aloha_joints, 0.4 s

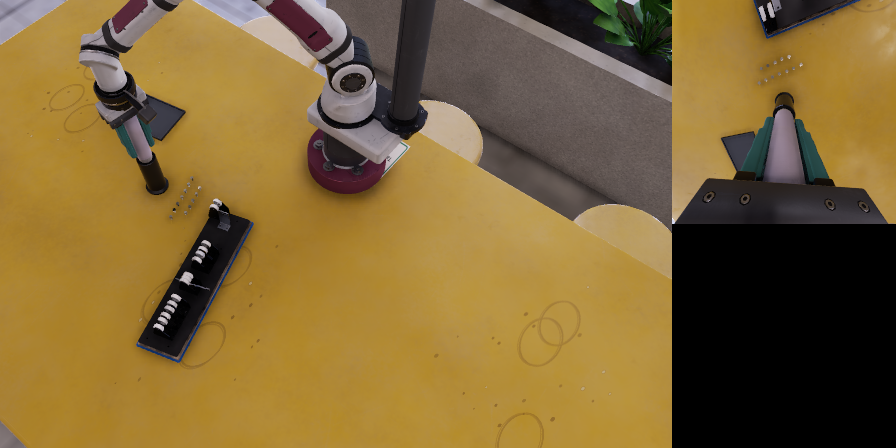R joints 43 30 99 -16 59 39, 300 -280 896, -1 0 -100, 99 -13 -1, 30. Camera 673 495 1875, -41 -32 -85, -62 79 0
[0.752, 0.528, 1.734, -0.279, 1.030, 0.673, 0.37]

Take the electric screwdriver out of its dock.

[0.746, 0.465, 1.702, -0.311, 1.139, 0.644, 0.00]
